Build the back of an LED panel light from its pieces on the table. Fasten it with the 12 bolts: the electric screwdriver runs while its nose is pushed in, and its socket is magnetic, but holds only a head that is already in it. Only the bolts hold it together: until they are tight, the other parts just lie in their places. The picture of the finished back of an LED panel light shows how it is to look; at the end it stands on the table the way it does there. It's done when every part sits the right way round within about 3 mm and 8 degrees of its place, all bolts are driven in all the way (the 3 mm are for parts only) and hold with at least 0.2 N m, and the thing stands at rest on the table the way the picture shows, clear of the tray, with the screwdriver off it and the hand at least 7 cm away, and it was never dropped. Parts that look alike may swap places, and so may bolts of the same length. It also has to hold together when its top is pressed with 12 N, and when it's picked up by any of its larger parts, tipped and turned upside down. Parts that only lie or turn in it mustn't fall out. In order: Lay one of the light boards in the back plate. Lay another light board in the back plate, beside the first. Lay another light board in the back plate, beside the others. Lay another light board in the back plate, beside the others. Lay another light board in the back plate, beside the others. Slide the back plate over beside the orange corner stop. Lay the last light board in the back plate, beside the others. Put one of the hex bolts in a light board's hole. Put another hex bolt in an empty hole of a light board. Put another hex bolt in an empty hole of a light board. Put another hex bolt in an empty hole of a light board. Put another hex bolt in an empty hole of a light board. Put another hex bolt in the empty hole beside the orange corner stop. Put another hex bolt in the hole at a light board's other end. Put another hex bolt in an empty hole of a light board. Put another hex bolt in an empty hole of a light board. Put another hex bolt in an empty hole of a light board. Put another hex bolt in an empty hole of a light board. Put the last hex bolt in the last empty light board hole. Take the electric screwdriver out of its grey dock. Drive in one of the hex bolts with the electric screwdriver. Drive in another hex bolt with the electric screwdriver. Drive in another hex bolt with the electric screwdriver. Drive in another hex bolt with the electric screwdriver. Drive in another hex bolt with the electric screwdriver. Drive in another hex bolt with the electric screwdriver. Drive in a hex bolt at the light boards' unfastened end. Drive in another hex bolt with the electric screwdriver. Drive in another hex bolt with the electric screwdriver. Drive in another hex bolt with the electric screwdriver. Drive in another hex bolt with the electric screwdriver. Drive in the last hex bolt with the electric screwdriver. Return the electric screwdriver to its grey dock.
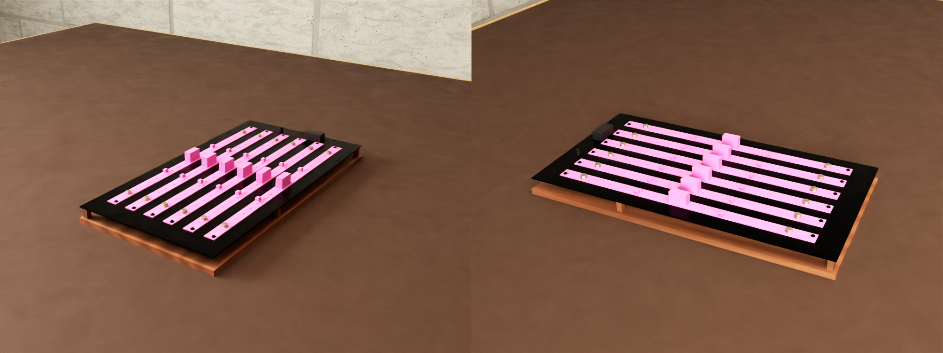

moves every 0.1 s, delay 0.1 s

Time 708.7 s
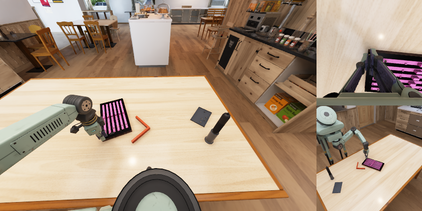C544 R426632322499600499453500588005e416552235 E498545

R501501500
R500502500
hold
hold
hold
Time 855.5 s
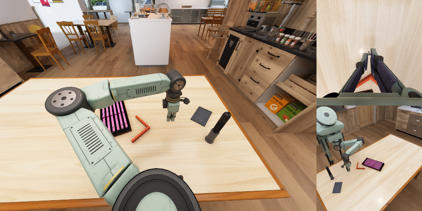C545 R513623342500600500509500400006e432562302 E498545

R454496488
R454497488500498500500e473507459
R454497488500497500500
R455498489
R454500489499498501500
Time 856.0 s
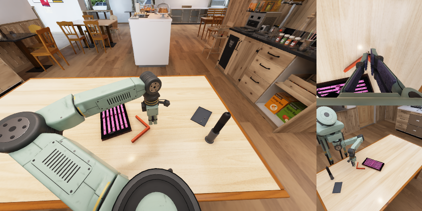C545 R488621335501600500514500401006e417565279 E498545

R452501488499498501500
R452502489500497501500
R453504490
R452505489499498501500
R452506488499497500500
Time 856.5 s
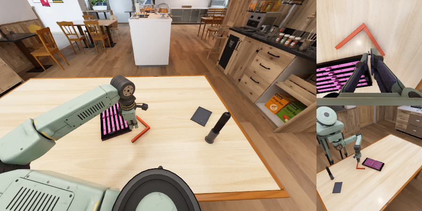C545 R462623329500600499517499402006e410569256 E498545

R453507488500497500500
R454508487500498501500
R455507487500498501500
R454507487
R454506488500498500500
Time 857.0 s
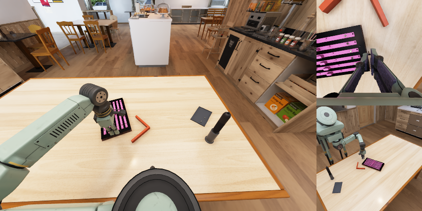C545 R437626322501600500522499402006e410574237 E498545

R459508491500498501500e502510481
R468511494500498501500
R477512496
R489509498
R497506499
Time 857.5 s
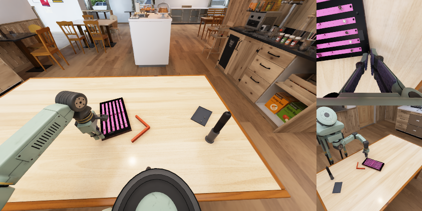C545 R422631319501600500524499403006e411578230 E498545

hold
hold
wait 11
R500501500
R500502500
R500503500
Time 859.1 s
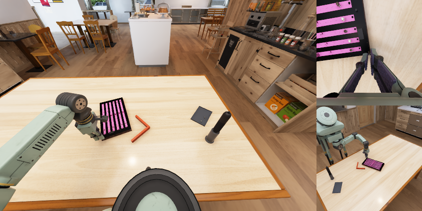C545 R422632319500600500524500403006e411578230 E498545

R500504500
hold
R500502501
hold
R500501500
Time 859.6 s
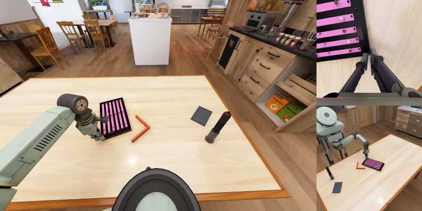C545 R422633319500600500524500403006e411579230 E498545

R500501500
R500502500
R500502500
hold
R500500500
